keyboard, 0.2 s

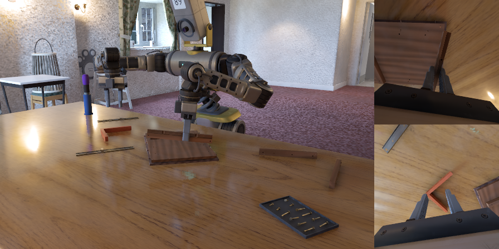R -314 272 1348, 0 100 0, 99 0 -13, 43. L -4 306 994, -10 99 0, -1 0 -100, 13. Base. Camera 1151, 0 26 97, 100 0 0

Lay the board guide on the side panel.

L> d15 f10 s19 q8 l3 x13
